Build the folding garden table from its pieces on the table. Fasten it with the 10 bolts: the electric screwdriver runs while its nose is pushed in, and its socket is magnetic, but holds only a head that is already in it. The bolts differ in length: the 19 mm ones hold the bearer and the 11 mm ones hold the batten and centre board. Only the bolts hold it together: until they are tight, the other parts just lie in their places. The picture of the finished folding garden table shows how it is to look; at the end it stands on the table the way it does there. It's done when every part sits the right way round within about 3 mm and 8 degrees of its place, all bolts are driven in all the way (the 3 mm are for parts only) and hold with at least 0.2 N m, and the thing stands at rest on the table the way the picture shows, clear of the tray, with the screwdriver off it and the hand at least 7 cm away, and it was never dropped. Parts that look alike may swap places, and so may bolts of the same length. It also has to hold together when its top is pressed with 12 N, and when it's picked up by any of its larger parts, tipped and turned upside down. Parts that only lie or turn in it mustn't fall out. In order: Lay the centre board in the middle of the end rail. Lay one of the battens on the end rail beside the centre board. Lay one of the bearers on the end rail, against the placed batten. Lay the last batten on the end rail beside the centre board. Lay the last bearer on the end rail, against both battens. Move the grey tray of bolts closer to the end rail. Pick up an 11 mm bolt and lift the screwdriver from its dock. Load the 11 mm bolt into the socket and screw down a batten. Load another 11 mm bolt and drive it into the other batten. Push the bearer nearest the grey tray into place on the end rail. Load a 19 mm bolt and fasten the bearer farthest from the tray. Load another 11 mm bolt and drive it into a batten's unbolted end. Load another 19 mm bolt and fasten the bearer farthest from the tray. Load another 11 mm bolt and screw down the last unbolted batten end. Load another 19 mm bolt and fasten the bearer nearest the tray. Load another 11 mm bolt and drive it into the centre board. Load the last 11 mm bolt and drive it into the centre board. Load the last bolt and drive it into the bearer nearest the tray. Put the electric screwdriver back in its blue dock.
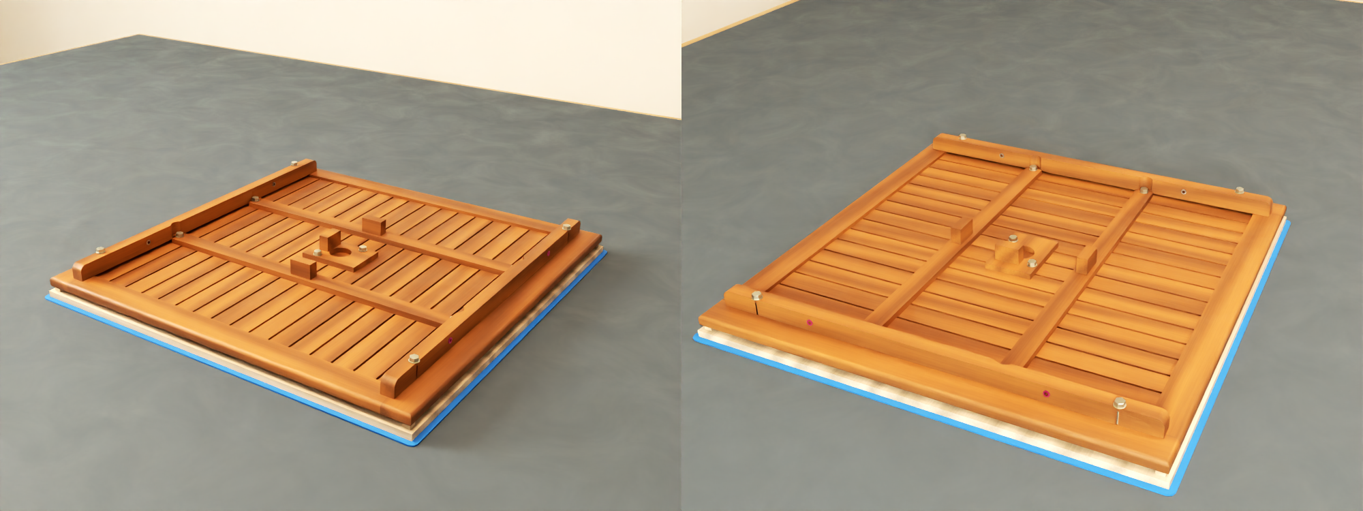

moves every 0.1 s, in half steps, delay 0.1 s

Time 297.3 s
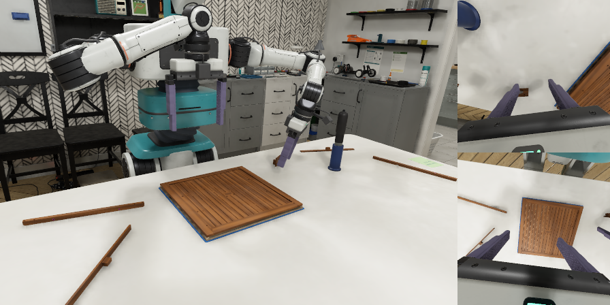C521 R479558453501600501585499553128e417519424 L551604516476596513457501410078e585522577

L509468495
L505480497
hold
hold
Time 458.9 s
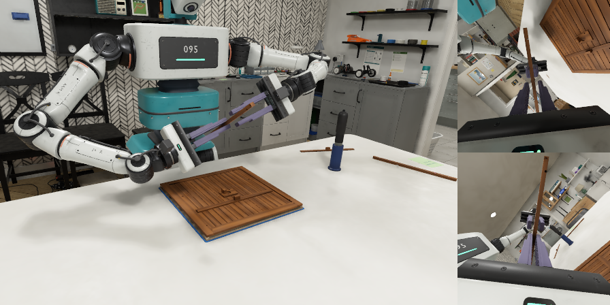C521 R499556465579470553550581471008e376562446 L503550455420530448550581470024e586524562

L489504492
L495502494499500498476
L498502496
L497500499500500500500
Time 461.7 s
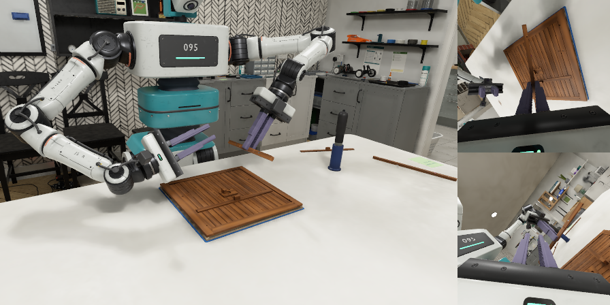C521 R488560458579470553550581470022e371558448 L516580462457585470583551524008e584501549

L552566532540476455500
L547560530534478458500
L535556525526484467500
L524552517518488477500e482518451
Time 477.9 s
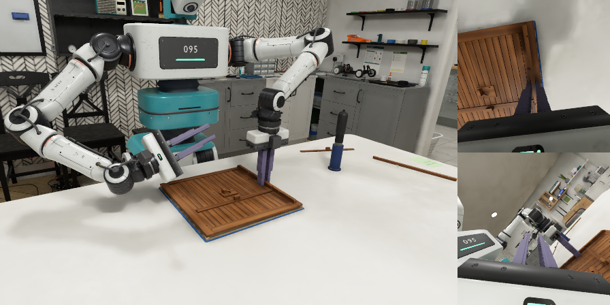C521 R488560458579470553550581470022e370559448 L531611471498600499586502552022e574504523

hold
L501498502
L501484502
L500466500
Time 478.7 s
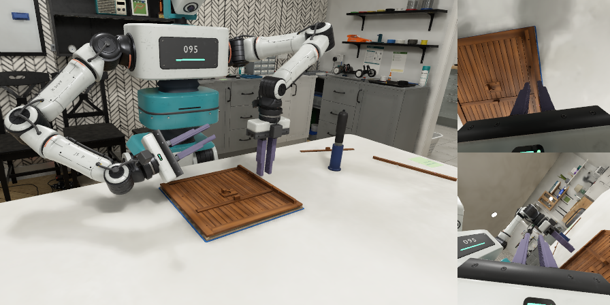C521 R488560458579470553550581471022e370559448 L531600471498600499586502552021e575498526

L506476508
L515472517500502500500
L524460528500504500500
L533448539500504500500
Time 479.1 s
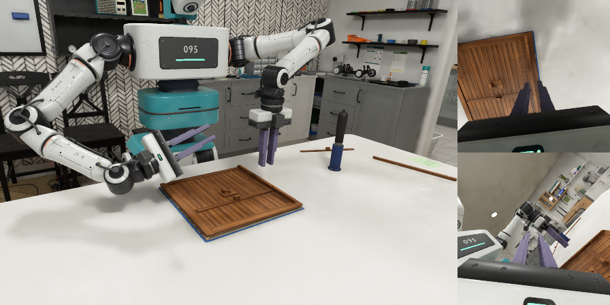C521 R488560458579470553550581471022e370559448 L533594473498600499586502551021e577495530

L542444548500506500500
L550446558502506499500e519484589
L554456567502506499500
L556466570502508499500
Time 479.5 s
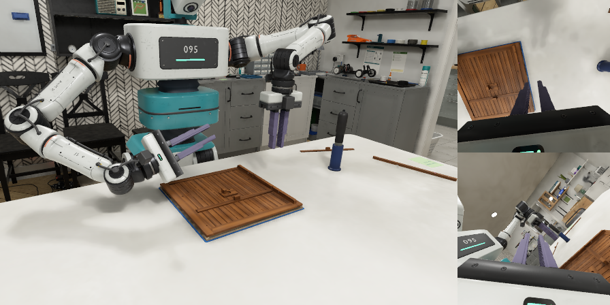C521 R489560458579470553550581471022e370559448 L542582484498600498588503548021e581491548

L558472574502508499500
L561478575502508499503
L562484576502508499500e496538606
L563490575502508499527
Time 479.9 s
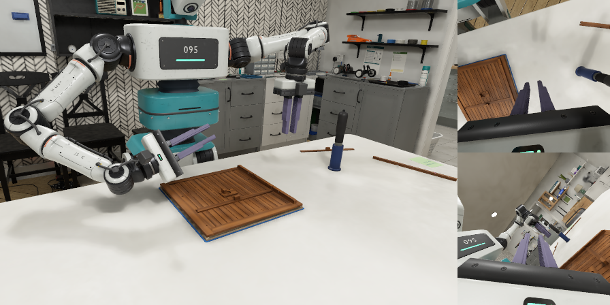C521 R488560458579470553550581471022e370559448 L554575499498600498591503542021e584497572

L565498575502508499500
L568502575502508499500
L565504575502508499500
L563508575501508497500
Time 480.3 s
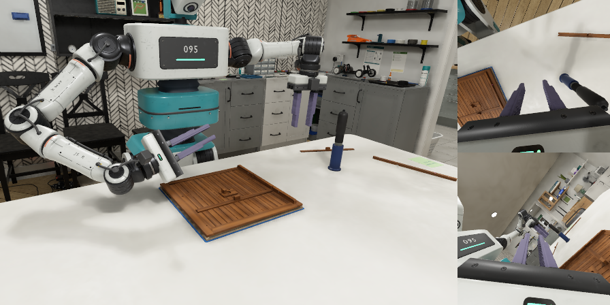C521 R488560458579470553550581470022e370559448 L568573516497600498593504536048e580510594

L566512576503506496500
L566516576504506498500
L565520575502508499500
L565524575501508497500e461524542
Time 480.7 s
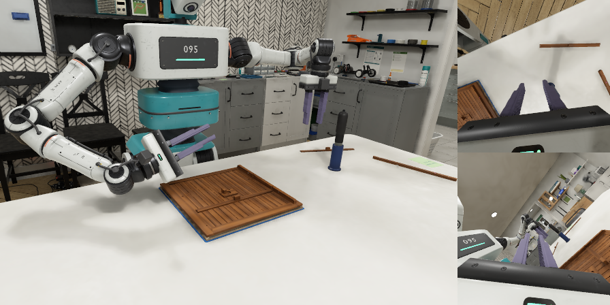C521 R488560458579470553550581470022e370559448 L580575530498600498595503532048e571524609

L562530574503508496500
L562536572504506498500e467504533
L562542569502506499500
L557550567501506497500
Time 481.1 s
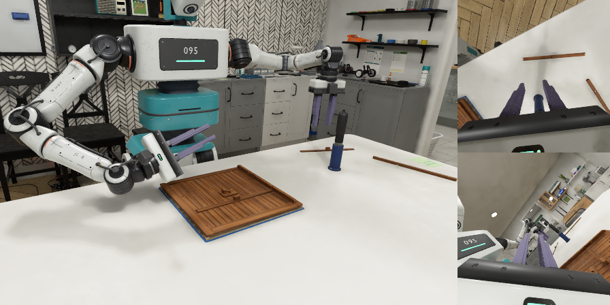C521 R488560458579470553550581470022e370559448 L595582548498600498597503525048e562528618

L552558563501506497500
L546560555501506497500e485508510
L538558543501504497500
L529548530499504498500
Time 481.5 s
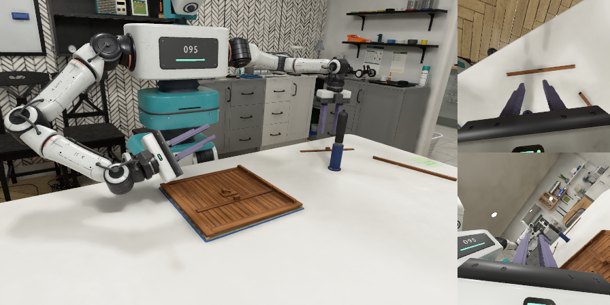C521 R488560458579470553550581470022e370559448 L606594562498600498598503521048e558529622

L518532522
L511518512
L505508504502500499500
hold
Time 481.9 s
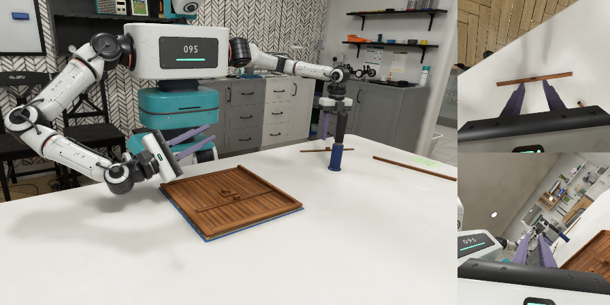C521 R488560458579470553550581470022e370559448 L611602567498600498598502519048e557529622

hold
hold
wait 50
L500500500500500500489
L500504500
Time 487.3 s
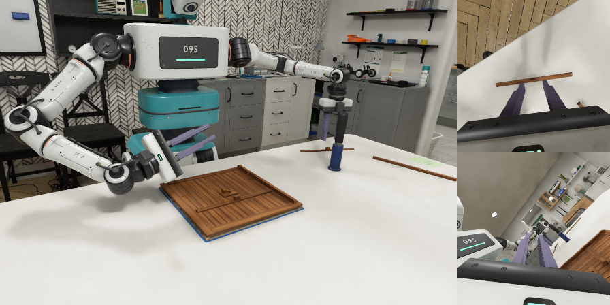C521 R488560458579470553550581471022e370559448 L611602567498600498598502519048e557529622

L498512501500500500485
L498520501e496510502
L496526502
L498532501
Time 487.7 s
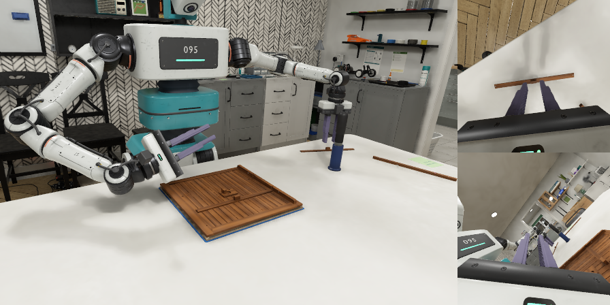C521 R488560458579470553550581471022e370559448 L611606567498600498598502519033e557530622

L499532503
L498526501
L499518498
L500512500
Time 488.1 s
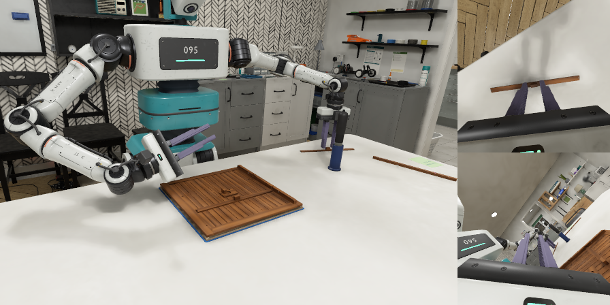C521 R488560458579470553550581470022e370559448 L610612567498600498598502519033e557530622

L500508500
L500504500
hold
L498500501500498500467
hold
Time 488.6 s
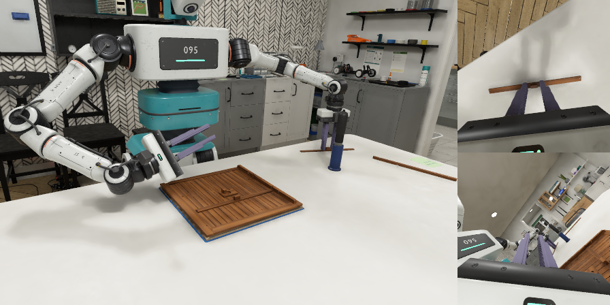C521 R488560458579470553550581470022e370559448 L610613567498600498598502519033e558529621

L500500500
hold
hold
hold
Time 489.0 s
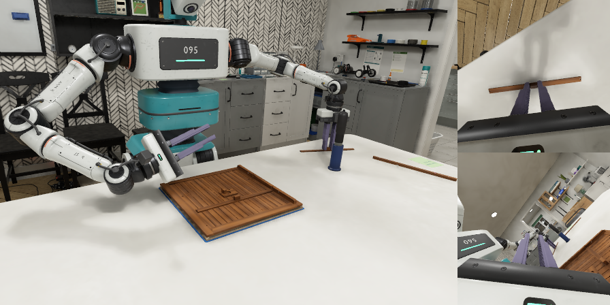C521 R488560458579470553550581471022e370559448 L610613567498600498598502519017e558529621

hold
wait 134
R502500490 L500496500
R504498478500504500500 L500488500
R509494460500508500500 L499478498e493506504
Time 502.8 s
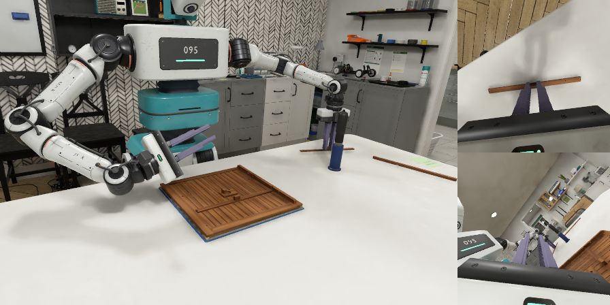C521 R489560457580470553550581470022e370559447 L610613567498600498598502519017e558529621

R509494439500512500500 L495466496
R510492427502514499500 L488458486
R509492426502516499500 L475456477
R509492439500514500500 L458456463
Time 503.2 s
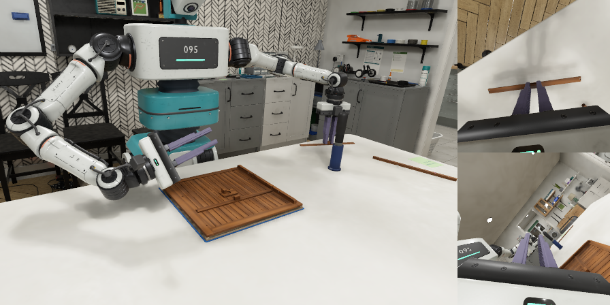C521 R491559443584469545548581466022e372559446 L608605565499600498598502519017e557530622

R506494459500508500500 L443462450500498500500e498504501
R504498478500504500500 L433470444500496500500
L431474439499496503500
L429478435499496503500e520494486
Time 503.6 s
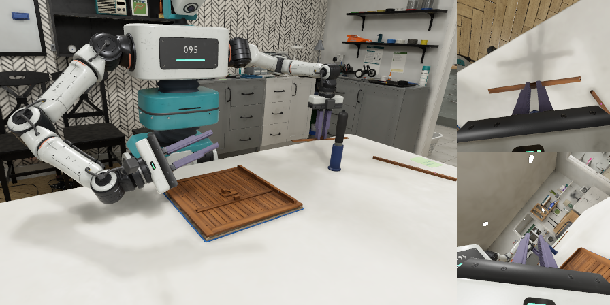C521 R492558435586469540546581464022e374559445 L595597554500600498598501521017e556530622

L426484435
L425486433498496501500
L427488432499496503500e540482464
L427490432499496503500
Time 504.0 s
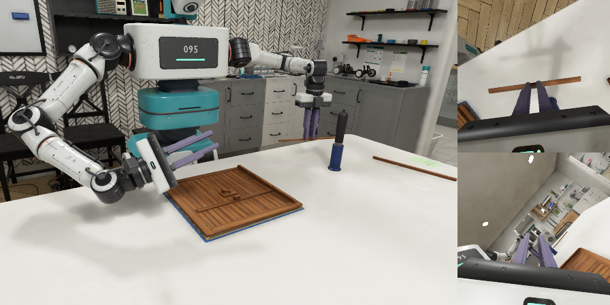C521 R492558435586469540546581464022e374559445 L581593541500600498597501524017e562527618

L429494431498494501500
L427496432498494501500
L427494432498494501500
L424496431499494503500e554454403
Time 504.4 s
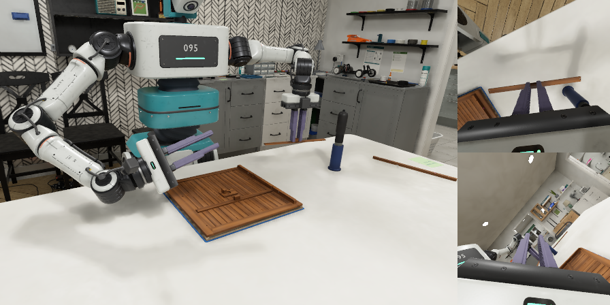C521 R492558435586469540546581464022e375558445 L563591525500600498596501528017e574518605

Re495498496 L423498429499494503500
L425496428498494501500e536458381
L426496430498494501500
L426498430499492503500
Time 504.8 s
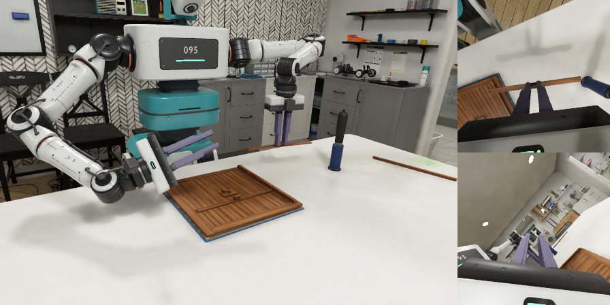C521 R492558435586469540546581464022e374558445 L547591510500600499594500533017e584507579

L426498430496492502500
L424500431496492502500
L426502430498492501500
L425504428499492503500e468486380
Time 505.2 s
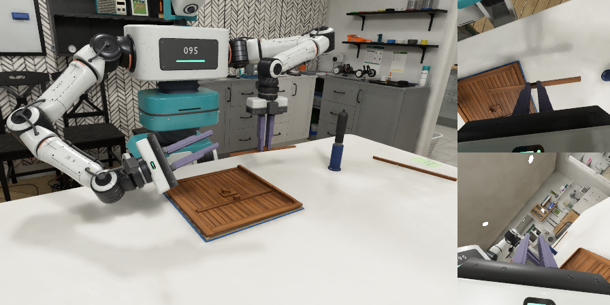C521 R492558435586469540546581463022e374559445 L530591495500600498592501539017e584501551

L425504428499492503500
L425508428498492501500
L426512430498492501500
L427514432498490501500
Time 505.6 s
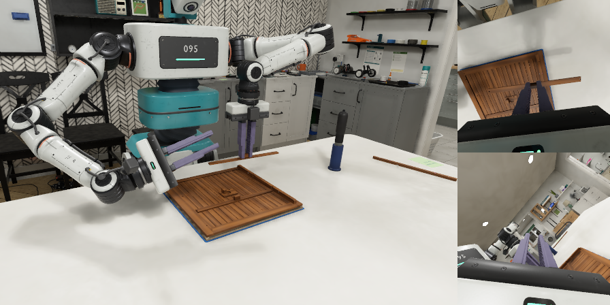C521 R492558435586469540545581464022e374558445 L514592480500600499590501544017e575500525

L429520435498490501500e440512423
L440528445498492501500
L453532457498494501500
L469532471
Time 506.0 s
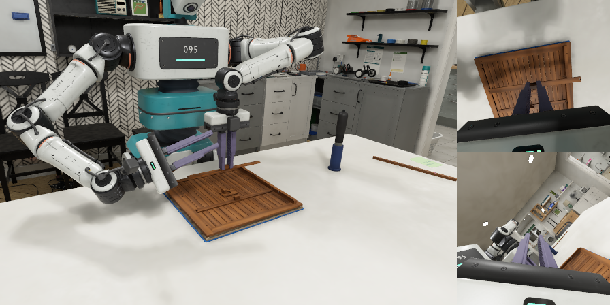C521 R492558435586469540546581464022e374558445 L499598467500600499586501550017e562503507

L484530486497498499500
L495524494
L499516498498500501500
L500508500
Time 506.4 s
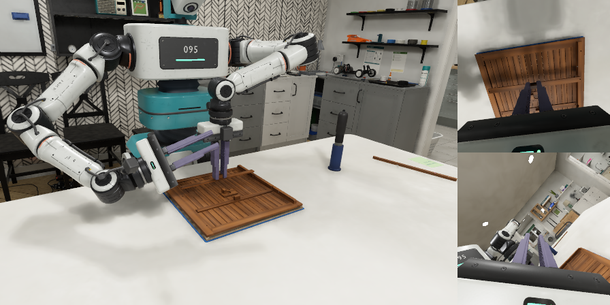C521 R492558435586469540546581464022e374558445 L496603464500600498586501551017e557508502

hold
hold
L502500499
hold
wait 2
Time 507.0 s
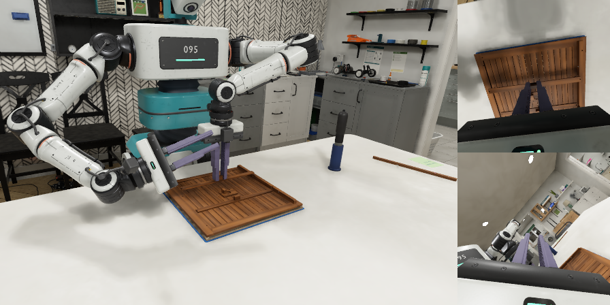C521 R492558435586469540546581464022e374558445 L496604464499600498586502551017e557508502

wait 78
L500504500
L500510500
L500516500
L501520502
L501518502
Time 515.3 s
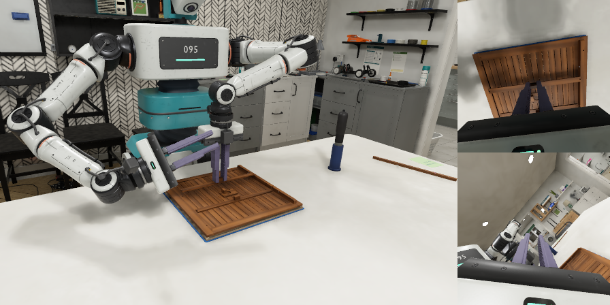C521 R492558435586469540546581464022e374558445 L496606464499600498586502551017e557509502

L500514500
L500510500
L500508500
L500506500
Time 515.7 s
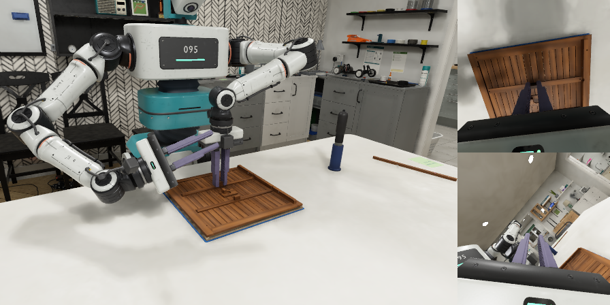C521 R492558435586469540546581464022e374558445 L497609464499600498586502551017e557511502

L499506498
hold
hold
L500506500500500500500
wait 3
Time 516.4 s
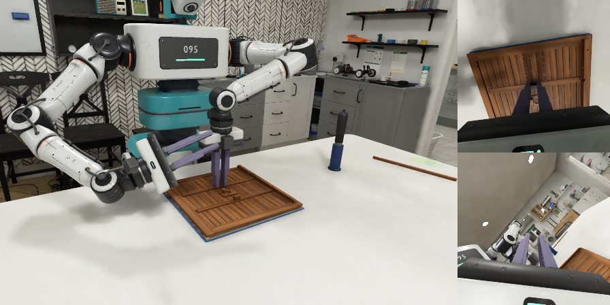C521 R492558435586469540546581463022e374558445 L497610464499600498586502552017e557512502

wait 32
L497506499500500500515
L497506499500500500513
hold
L500504500
L502498499
L500484500
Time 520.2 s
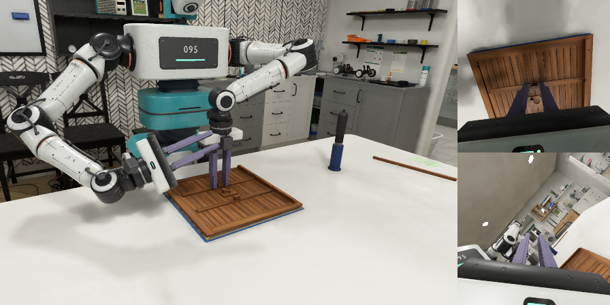C521 R492558435586469540546581464022e374558445 L496610464499600498586502551029e556512501

L499464498
L500448500
L502444499
L502456499
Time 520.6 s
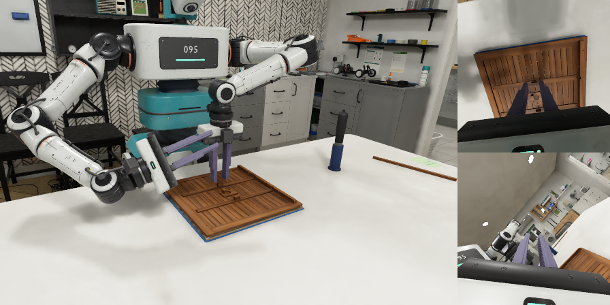C521 R492558435586469540546581464022e374558445 L496603464500600498586502552030e557508503

L504470500
R500500500 L515486499
L531496495
L554498492499498498500e526490525
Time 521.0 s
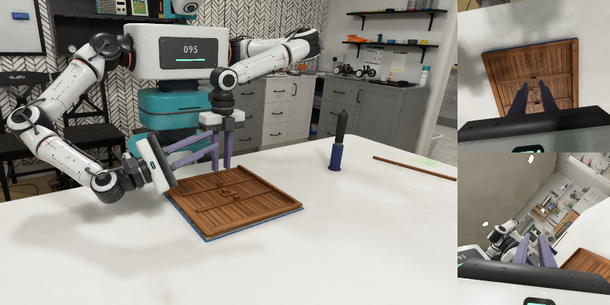C521 R492558435586469540546581464022e374558445 L498596464499600498586502551030e559504505

L573498489498498496500
L588498488496498497500
L597498488496498497500
L599496487498498496500
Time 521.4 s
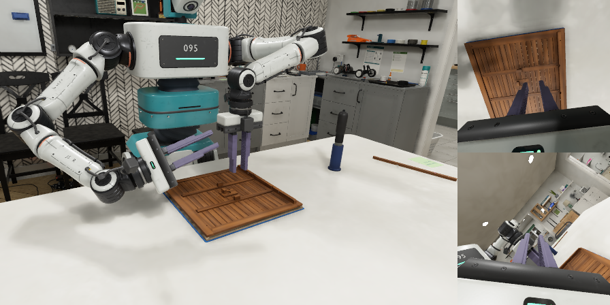C521 R492558435586469540546581464022e374558445 L513595462501600496585501553030e567503512

L597498488497498495500
L598498490495498496500
L601498491495496496500
L603498490495496496500
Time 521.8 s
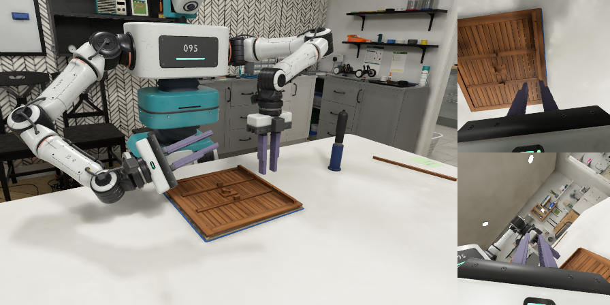C521 R492558435586469540546581464022e374558445 L535595459503600494584501554030e575503523

L601498491497498495500
L603502495497498495500
L603504499495498496500e515502537
L602502502495498496500
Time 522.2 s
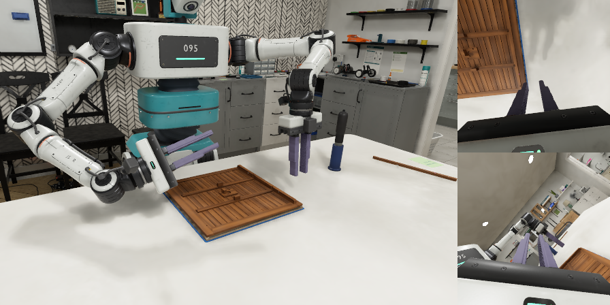C521 R492558435586469540546581464022e374558445 L558594457507599491583499556030e580505532

L600500503495496496500
L598500504495496496500
L599502505495498494500
L601502509495498494500
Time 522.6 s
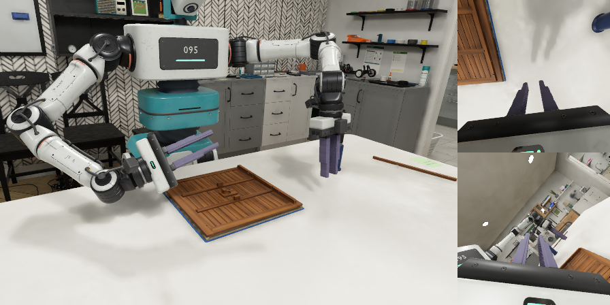C521 R492557435586469540546581463022e374558445 L581595458509599488582499557030e582506540

L601502513495496494504
L599502517495496494500e506504521
L596502521495496494512
L596502525493496495500
